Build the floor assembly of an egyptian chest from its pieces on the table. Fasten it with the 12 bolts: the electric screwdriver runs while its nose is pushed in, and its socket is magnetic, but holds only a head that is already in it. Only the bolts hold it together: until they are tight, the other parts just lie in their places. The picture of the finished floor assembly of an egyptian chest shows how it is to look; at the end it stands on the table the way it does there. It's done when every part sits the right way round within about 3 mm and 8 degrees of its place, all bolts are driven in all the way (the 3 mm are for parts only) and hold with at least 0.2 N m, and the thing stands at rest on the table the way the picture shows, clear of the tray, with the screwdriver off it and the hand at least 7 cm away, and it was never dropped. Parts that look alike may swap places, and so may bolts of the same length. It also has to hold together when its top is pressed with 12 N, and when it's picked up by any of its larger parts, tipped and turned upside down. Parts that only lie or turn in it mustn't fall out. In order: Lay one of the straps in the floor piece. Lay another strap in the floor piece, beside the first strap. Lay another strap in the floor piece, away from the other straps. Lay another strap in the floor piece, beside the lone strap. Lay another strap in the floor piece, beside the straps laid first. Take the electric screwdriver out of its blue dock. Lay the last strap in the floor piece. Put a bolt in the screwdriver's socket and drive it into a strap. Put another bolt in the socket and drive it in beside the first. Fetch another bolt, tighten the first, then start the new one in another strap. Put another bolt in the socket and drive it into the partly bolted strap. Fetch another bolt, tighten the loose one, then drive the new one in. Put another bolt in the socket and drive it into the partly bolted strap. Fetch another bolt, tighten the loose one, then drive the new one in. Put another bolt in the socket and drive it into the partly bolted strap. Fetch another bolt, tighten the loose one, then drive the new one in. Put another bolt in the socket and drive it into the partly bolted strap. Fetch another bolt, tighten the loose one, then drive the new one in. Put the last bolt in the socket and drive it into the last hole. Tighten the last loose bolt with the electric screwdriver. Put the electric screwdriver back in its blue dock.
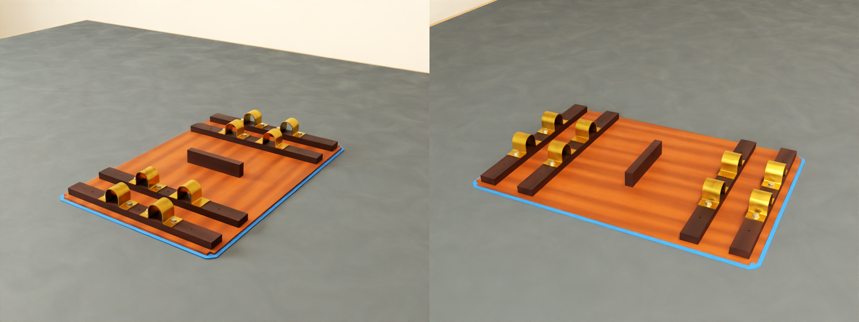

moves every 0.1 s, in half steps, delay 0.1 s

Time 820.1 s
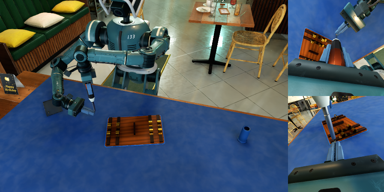C540 R418710464593531478478497403002e351681548 L421671464500600499471501596031e495628473

R504496501
R502496500
R500496500e498490498
R500496500
R500496500
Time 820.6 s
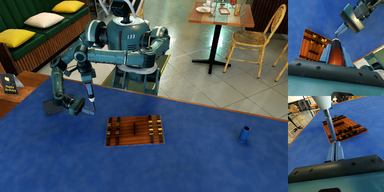C540 R419709464593531478478497403002e351680548 L421670464500600499471501596031e495628473

R502496500 L500500500500506500500
L500498500500512500500
L500500500500516500500
L500500500500518500500
R500498500 L500500500500512500500
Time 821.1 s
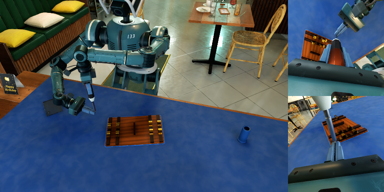C540 R419709464592531478477497403002e351679548 L421670464500600500480500598031e495628473

hold
hold
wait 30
R500500500500500500514
R500500500500500500513
hold
